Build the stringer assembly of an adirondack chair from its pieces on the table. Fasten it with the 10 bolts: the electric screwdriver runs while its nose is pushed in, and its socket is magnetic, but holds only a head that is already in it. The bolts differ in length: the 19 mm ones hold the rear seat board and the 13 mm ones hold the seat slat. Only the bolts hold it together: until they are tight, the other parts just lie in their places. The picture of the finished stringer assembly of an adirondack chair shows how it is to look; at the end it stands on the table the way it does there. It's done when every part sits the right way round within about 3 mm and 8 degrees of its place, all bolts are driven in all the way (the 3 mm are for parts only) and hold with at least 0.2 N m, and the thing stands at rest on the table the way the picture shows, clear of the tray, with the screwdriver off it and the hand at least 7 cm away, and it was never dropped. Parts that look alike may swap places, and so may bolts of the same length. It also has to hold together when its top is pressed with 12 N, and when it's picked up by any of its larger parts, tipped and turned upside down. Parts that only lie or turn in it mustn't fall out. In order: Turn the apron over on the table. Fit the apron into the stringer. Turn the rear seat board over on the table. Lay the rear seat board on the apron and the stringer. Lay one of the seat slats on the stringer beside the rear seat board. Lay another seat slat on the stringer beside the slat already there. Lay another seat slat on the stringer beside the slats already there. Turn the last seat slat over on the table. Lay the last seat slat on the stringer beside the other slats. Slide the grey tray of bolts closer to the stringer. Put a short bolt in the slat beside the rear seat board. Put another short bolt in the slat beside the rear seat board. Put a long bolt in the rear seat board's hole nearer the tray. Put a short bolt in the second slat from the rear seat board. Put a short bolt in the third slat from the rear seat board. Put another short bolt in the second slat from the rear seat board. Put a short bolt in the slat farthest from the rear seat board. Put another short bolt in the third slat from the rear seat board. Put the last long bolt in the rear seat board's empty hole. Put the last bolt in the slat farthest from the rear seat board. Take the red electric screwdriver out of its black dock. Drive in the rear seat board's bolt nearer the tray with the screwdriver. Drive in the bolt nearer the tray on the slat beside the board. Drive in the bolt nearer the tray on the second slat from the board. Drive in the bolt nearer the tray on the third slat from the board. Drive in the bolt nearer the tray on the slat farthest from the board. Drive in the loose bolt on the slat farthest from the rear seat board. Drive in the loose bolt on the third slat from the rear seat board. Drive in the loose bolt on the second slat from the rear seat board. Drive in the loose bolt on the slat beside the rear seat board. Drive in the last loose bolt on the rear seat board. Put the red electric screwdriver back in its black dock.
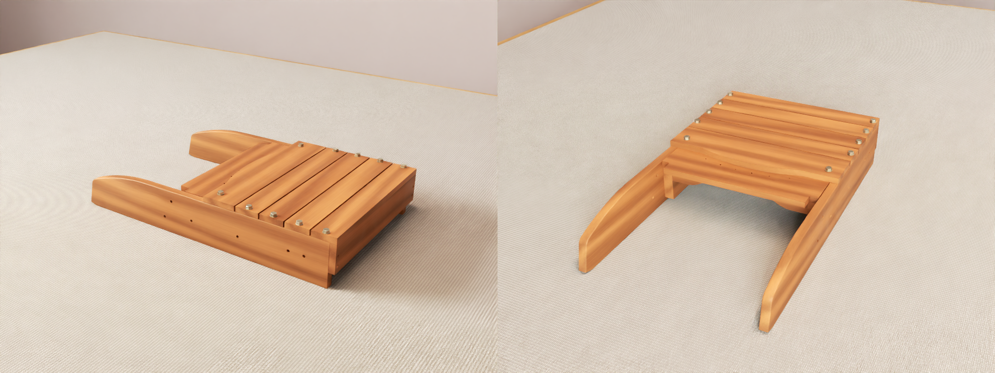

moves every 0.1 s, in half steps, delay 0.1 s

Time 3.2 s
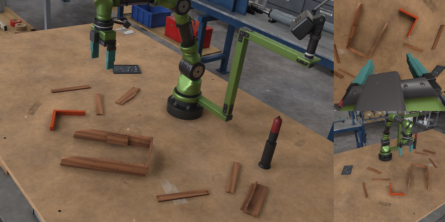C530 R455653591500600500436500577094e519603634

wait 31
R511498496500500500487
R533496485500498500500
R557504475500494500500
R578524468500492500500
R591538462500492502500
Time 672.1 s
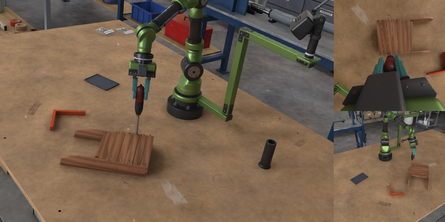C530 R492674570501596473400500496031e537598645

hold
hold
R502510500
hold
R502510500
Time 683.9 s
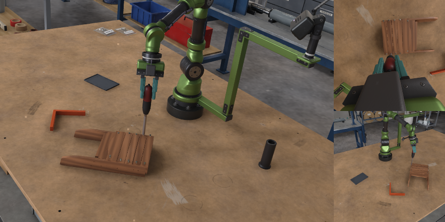C530 R499673569501596473400500496031e542597646

R500506502
hold
hold
hold
hold
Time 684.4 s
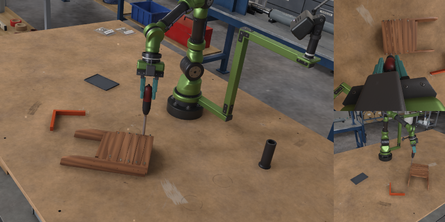C530 R499673569501596473400500496031e542597646

R500506500
R500508500
R500510500
R500512502
R500512502
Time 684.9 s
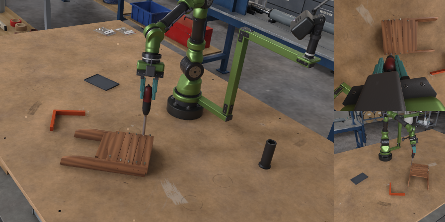C530 R499674569501596473400500496031e542597646

hold
hold
R500510500
hold
hold
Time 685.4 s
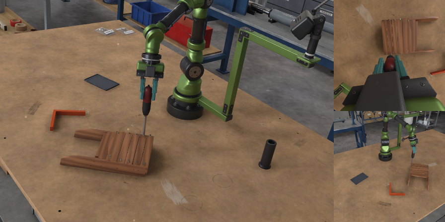C530 R499674569501596473400500496031e541597646

R500510502
hold
R500510502
hold
hold
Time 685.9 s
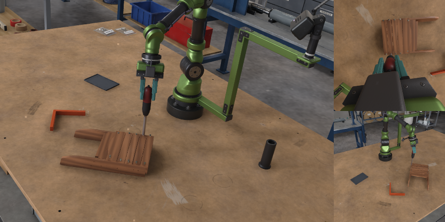C530 R499674569501596473400500496031e542597646

hold
R500510502
hold
R500510502
hold
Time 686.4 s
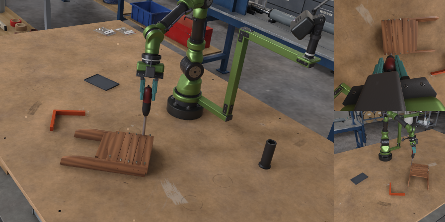C530 R499674569501596473400500496031e542597646

hold
R500510500
hold
hold
hold
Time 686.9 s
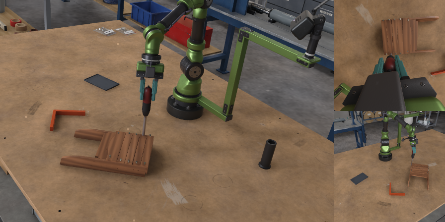C530 R499674569501596473400500496031e541597646

R500510502
hold
R502510500
R502512500
hold
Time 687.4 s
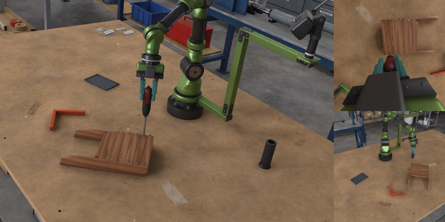C530 R499675569501596473400500496031e541597646

hold
hold
hold
hold
hold
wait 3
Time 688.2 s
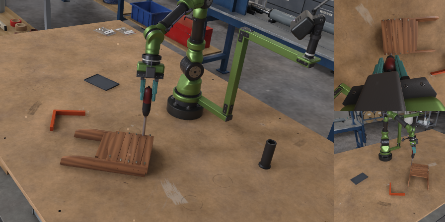C530 R499675569501596473400499496031e541597646

hold
hold
hold
hold
hold
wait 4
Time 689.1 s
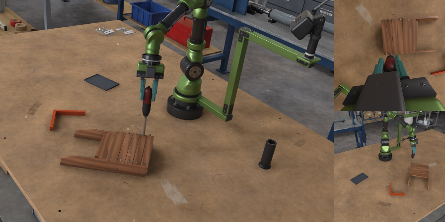C530 R499675569500596473400499496031e541597646

hold
hold
hold
hold
hold
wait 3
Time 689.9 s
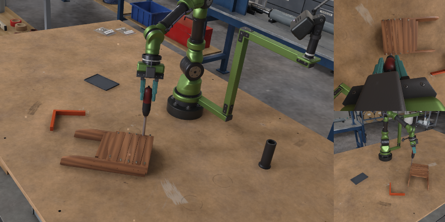C530 R499675569500596473400499496031e541597646

hold
R502510500
R504504501500500502500
R514502502499500508500
R530502503499500520500
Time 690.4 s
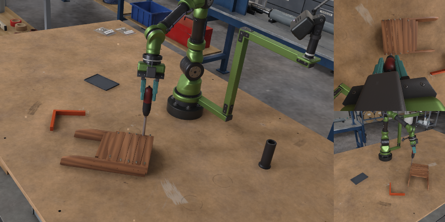C530 R501674569498596473400497496031e544597647

R544504503499500530500
R552510502499500534500
R550516502498500536500
R548520502501500535500e577518514
R540518504500500528500
